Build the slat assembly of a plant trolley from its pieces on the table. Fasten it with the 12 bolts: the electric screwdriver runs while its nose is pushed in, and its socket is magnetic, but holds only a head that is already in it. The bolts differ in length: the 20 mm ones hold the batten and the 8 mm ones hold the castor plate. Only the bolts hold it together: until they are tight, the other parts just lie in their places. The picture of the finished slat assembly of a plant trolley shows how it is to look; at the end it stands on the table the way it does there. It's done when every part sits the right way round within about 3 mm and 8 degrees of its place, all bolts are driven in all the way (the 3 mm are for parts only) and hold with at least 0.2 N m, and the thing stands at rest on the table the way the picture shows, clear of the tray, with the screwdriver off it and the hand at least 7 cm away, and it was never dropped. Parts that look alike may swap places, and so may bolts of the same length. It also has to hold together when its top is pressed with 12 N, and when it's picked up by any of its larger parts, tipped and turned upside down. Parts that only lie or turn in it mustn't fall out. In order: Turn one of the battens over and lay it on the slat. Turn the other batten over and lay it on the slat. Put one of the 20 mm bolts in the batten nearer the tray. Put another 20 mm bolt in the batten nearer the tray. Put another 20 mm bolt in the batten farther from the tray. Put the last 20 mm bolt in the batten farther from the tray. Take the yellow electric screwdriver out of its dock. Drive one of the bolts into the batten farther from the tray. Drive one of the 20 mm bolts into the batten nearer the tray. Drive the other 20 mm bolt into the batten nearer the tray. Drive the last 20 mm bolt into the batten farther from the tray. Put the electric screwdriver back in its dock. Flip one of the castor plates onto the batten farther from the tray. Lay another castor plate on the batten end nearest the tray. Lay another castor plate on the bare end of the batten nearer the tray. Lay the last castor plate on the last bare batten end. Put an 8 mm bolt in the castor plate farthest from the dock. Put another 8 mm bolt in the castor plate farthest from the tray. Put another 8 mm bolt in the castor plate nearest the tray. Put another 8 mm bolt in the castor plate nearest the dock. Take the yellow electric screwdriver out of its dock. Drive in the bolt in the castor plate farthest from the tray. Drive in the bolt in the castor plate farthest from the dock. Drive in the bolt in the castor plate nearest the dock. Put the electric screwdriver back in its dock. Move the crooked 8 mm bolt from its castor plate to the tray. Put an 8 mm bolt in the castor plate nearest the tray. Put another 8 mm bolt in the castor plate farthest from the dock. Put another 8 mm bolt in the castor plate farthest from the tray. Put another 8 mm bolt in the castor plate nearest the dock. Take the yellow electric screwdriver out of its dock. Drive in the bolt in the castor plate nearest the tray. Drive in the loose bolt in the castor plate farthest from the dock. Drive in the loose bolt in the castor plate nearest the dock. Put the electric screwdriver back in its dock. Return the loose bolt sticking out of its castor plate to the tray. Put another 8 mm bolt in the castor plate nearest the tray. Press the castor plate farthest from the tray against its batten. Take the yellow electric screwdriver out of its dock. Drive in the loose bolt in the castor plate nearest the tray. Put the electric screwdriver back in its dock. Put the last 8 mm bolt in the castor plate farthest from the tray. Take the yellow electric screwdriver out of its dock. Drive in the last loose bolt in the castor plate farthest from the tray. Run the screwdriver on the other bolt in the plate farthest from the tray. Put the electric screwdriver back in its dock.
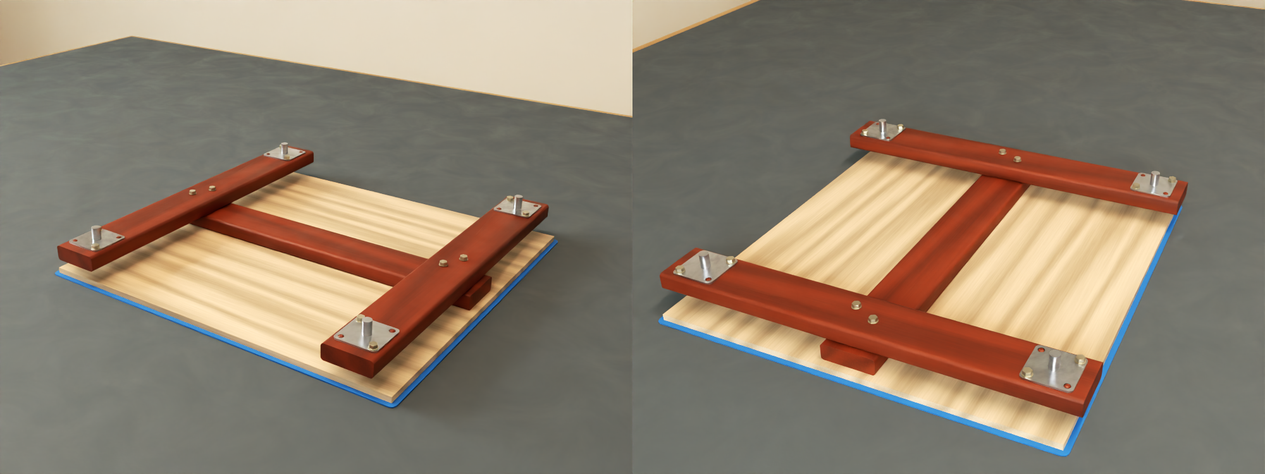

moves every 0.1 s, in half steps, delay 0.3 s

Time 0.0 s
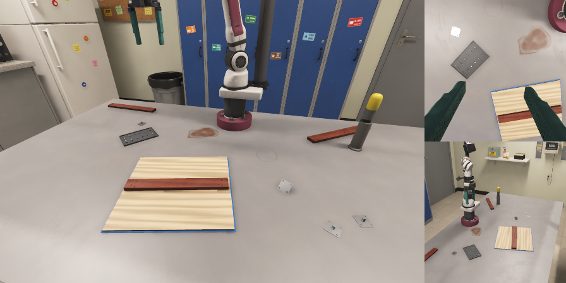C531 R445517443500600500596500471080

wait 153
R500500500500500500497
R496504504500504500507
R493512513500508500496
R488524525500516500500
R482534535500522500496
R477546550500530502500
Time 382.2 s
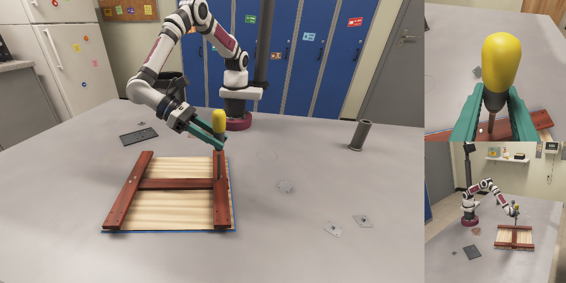C531 R507568358584549475471501404029

R502510502
R502510502
hold
hold
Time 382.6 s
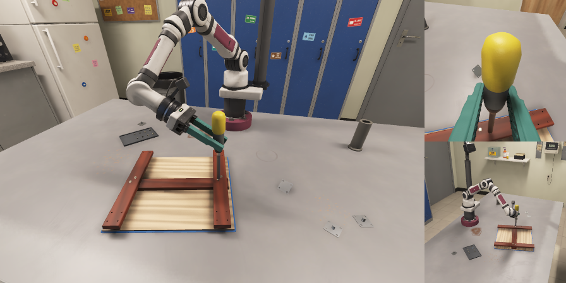C531 R506569358584549475471500404029

R502508500
hold
hold
hold
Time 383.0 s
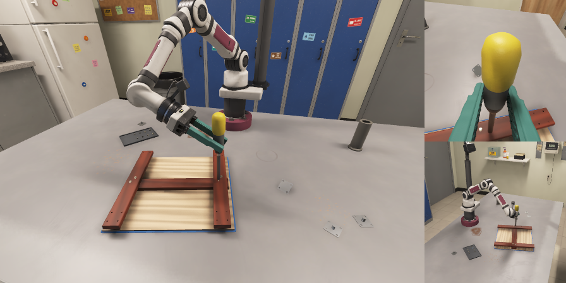C531 R506569358584549475471500404029

hold
hold
R500506502
hold
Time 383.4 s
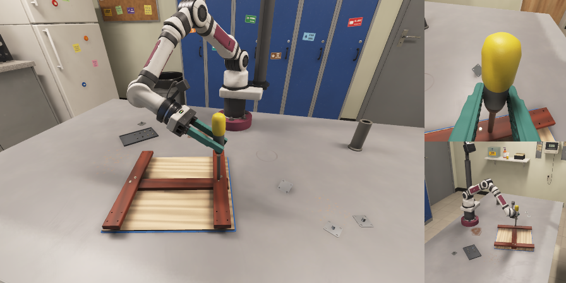C531 R507569358584549475471501404029

R502506500
hold
hold
hold
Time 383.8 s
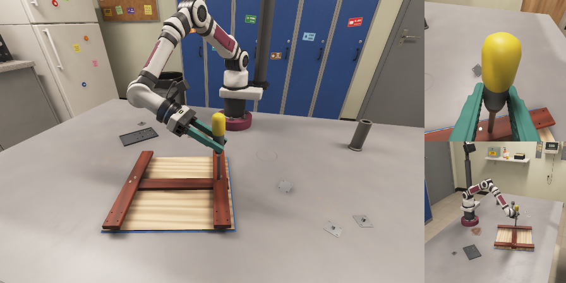C531 R506570358584549475471500404029

hold
hold
hold
hold
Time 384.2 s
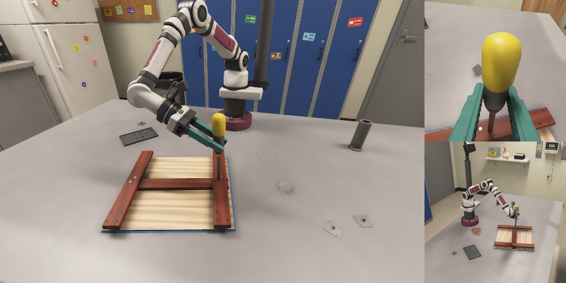C531 R507570358584549475471501404029

R500506500
hold
hold
R502506500
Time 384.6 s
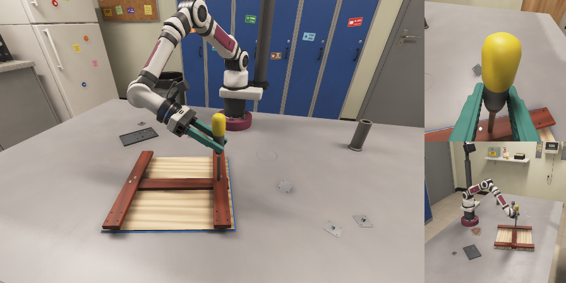C531 R507570358584549475471501404029

hold
R502506500
R502506500
hold
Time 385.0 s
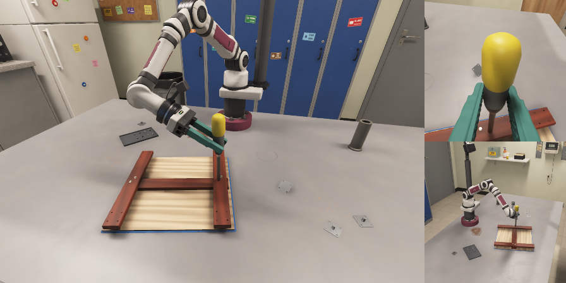C531 R506570358584549475471501404029

R502508500
hold
hold
hold
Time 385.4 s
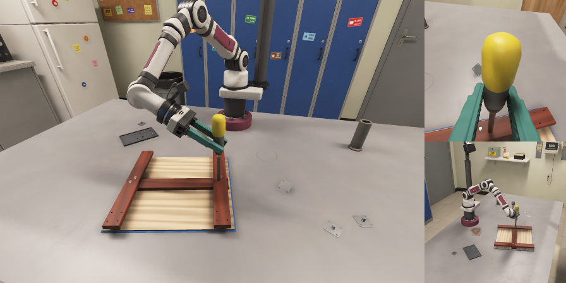C531 R507570358584549475471501404029

hold
R500506500
hold
hold
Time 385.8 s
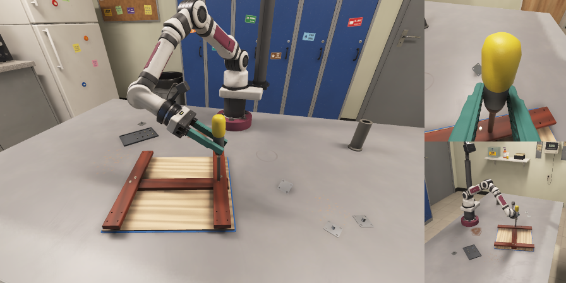C531 R507570358584549475471501404029

hold
R502508500
hold
hold
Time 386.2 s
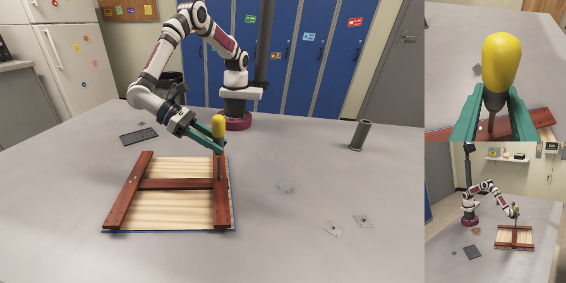C531 R506570358584549475471501404029

R502506502
hold
hold
R504506500
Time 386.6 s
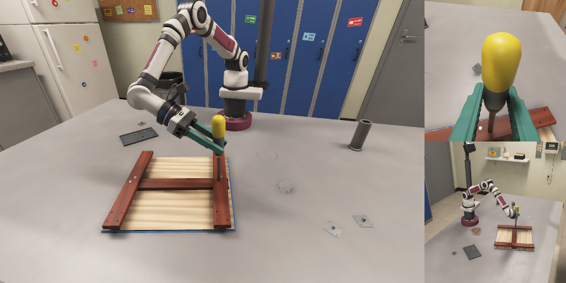C531 R506571358584549475471501404029

hold
R502506500
hold
hold
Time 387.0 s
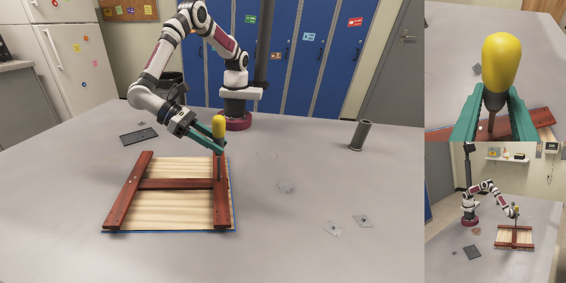C531 R507571358583549475471501404029

hold
hold
hold
hold
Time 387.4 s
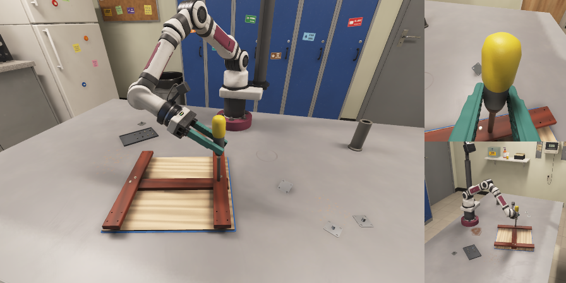C531 R507571358584549475471501404029

hold
hold
hold
hold
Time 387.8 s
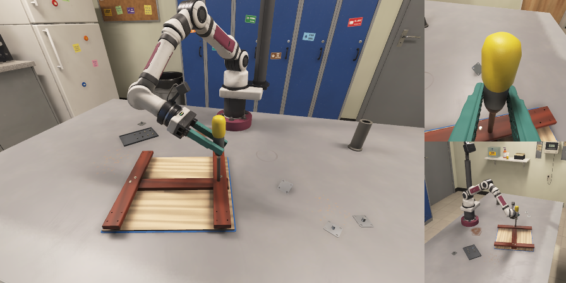C531 R507571358584549475471501404029

R502504500
R502500500
R504496502
R504492506
R507488512
R511490519
R511498521
R507506516
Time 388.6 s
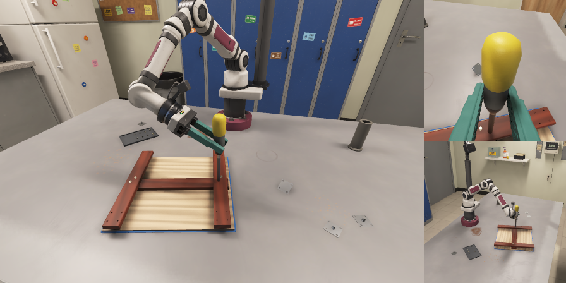C531 R507570358583550474471499404029

R505510508
R502508504
R500510502
R500510502
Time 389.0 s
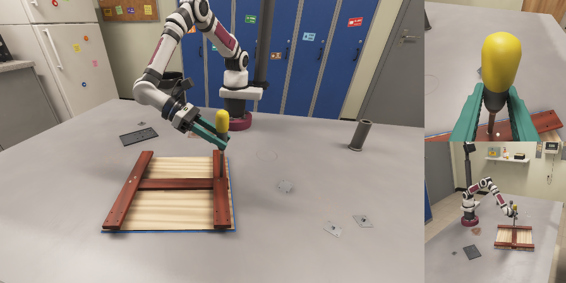C531 R509570362584549475471501404029

R500510502
hold
hold
hold
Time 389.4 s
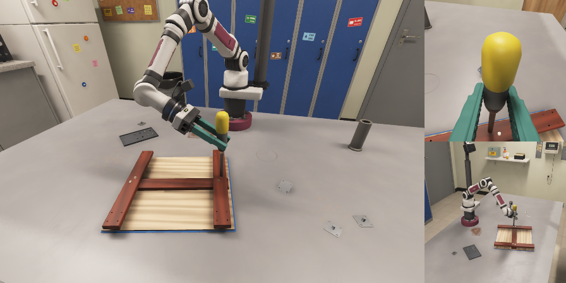C531 R509571362584549475471501404029

hold
hold
hold
hold
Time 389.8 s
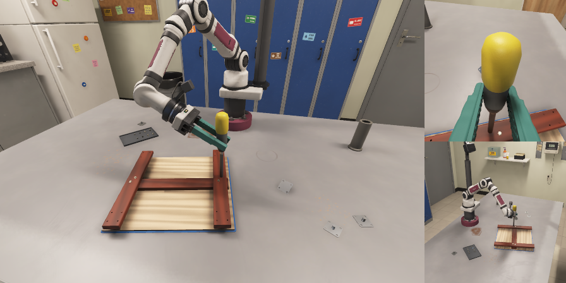C531 R509571362584549475471501404029

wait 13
R502502500
R502494500
R506486502
R514478505500498500500
R527466510500494498500
R545464515500490498500
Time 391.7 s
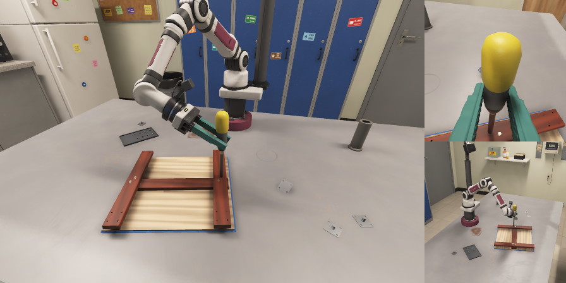C531 R509570362583549475471500404029

R562462522500486498500
R578464529500482498500
R591468536500480498500
R601472539502478500500
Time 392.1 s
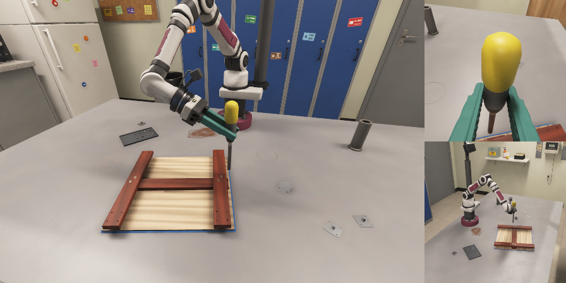C531 R518563366585549480477500403029

R605474539502478498500
R605476541500478498500
R605476543500478498500
R601474541500478498500
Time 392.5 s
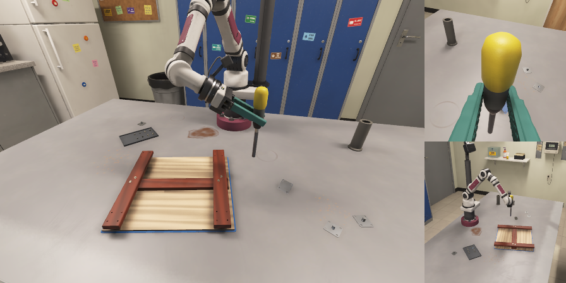C531 R537557372586550492490501401029

R597476539500478498500
R595476538502478498500
R595476540502478498500
R599476539500478498500
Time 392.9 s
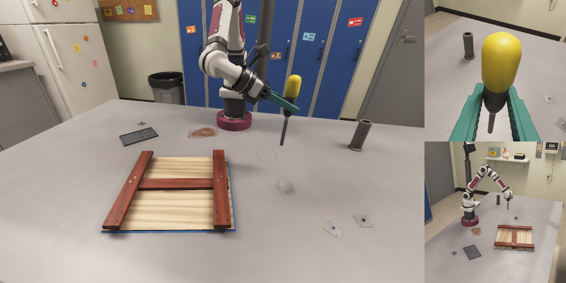C531 R561552382587549507508500400029

R601478541500478498500
R603480541500478498500
R603480543500478498500
R603484543500478498500
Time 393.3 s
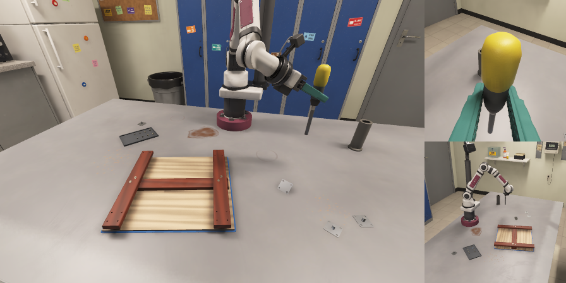C531 R580548389585549519522501402029

R605486543500480496500
R603486541500480496500
R603482539500478498500
R599482539500478498500
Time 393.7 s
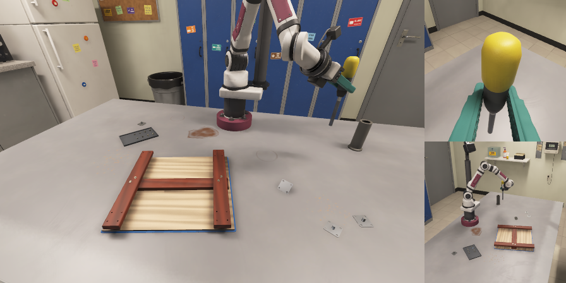C531 R602545398580549533538501407029

R595486542502480498500
R585496538502484498500
R572508533500486498500
R556524526500490496500
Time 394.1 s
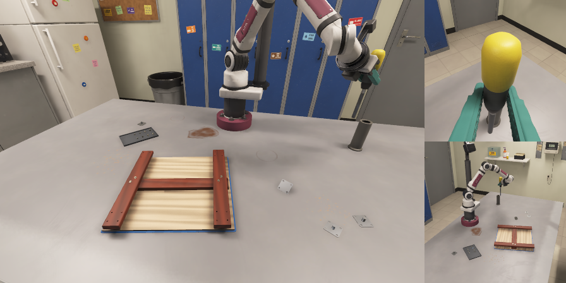C531 R626542408573549548554501416029

R539540517500492498500
R525556508
R512566499
R504574496
